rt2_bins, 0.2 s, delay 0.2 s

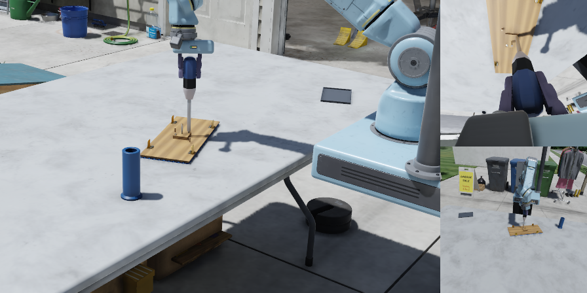R 645 86 184, -12 12 -99, -76 -65 1, 33. Base. Camera -469 1439 680, 55 -75 -37, -80 -60 4

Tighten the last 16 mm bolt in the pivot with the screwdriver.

0 128 128 128 128 128 128 255 128 128 128
